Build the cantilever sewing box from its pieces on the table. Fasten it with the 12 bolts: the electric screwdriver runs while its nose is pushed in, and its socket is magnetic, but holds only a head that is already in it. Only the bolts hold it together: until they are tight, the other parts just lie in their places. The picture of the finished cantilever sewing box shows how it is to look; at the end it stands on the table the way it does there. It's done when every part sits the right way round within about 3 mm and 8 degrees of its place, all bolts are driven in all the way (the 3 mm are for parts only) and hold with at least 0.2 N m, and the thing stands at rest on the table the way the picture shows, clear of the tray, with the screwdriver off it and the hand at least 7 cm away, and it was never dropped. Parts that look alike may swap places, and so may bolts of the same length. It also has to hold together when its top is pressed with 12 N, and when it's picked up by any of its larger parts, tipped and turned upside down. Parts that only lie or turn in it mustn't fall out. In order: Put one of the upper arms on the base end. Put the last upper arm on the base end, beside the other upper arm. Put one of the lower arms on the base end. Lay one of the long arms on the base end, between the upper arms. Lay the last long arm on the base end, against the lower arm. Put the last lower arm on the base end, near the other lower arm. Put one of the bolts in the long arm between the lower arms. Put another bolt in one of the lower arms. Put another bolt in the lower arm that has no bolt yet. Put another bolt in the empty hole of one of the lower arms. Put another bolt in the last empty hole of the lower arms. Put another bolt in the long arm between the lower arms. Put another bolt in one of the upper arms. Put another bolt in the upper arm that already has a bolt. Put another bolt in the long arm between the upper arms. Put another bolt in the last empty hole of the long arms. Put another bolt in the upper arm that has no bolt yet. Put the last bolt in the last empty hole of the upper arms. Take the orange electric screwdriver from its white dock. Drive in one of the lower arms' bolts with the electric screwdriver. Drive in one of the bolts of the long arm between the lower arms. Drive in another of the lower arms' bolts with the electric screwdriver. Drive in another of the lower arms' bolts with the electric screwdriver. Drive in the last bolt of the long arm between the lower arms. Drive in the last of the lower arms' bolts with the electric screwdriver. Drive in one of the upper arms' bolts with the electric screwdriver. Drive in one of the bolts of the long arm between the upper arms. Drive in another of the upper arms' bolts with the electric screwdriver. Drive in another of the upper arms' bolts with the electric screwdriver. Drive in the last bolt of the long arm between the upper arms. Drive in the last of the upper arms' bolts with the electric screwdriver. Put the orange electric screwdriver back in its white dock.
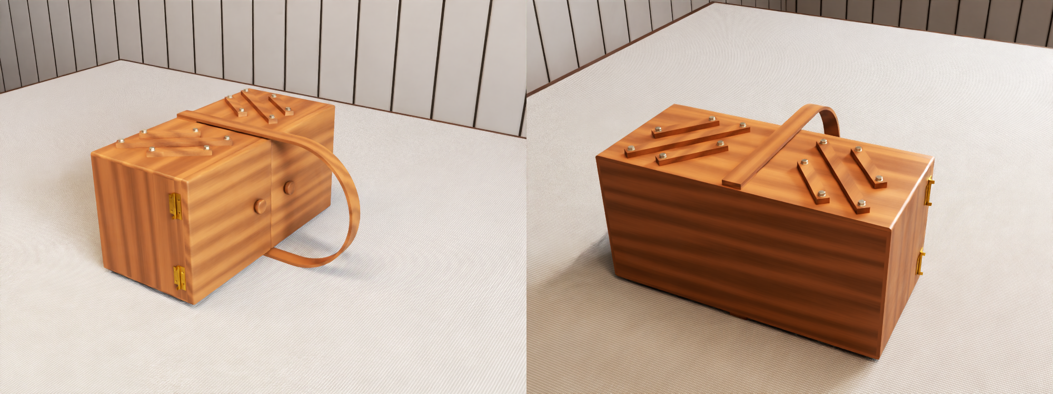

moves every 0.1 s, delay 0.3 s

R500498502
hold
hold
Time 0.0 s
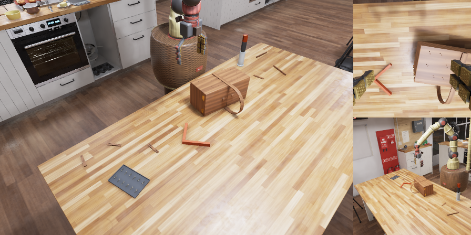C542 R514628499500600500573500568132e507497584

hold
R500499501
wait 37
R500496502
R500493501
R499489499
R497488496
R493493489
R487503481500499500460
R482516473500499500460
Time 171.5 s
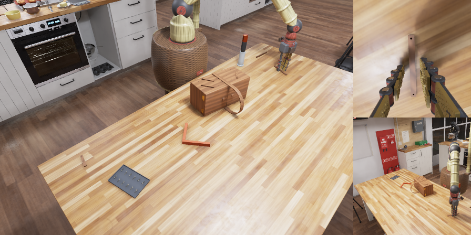C542 R672699596500600499595501532030e596558607

R499498500
hold
hold
hold
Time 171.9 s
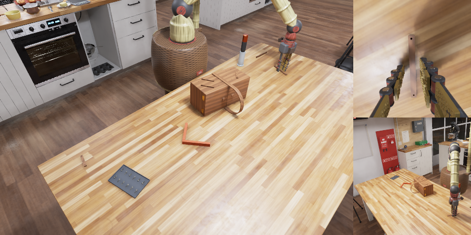C542 R672699596500600499595500532030e596558606

hold
hold
R498498501500500500470
hold
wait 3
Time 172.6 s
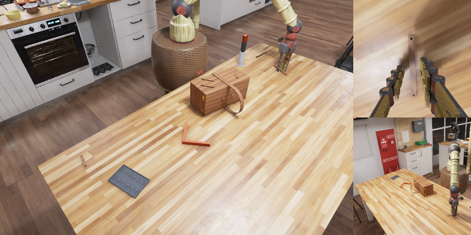C542 R672699596500600499595501532030e596558607

hold
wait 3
R499498500
hold
hold
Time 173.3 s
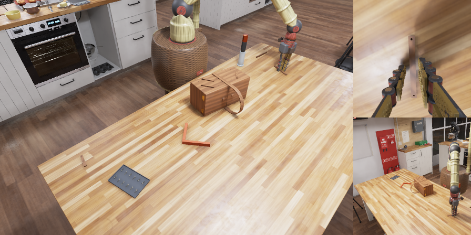C542 R672699596500600499595501532020e596558607

hold
hold
hold
hold
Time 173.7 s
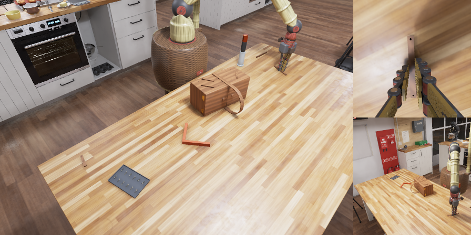C542 R672699596500600499595501532011e596558607

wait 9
R499495500
R499491500
R496485498500501500500
R492480495500503500500
R483478490500507500500
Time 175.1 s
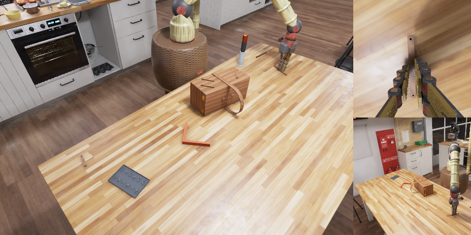C542 R672699596500600499595501532011e596557607

R474477484500512500500
R463477478500516500500
R458475473500519500500
R454474471500521501500
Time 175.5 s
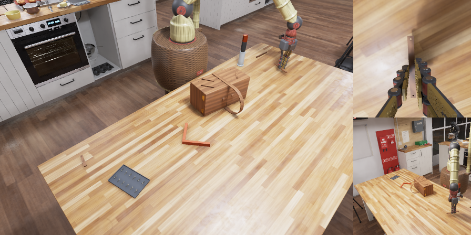C542 R669693594500600499596500528011e592552606

R455474471500521501500
R456475471500521501500
R457476472500521501500
R457475471500521501500
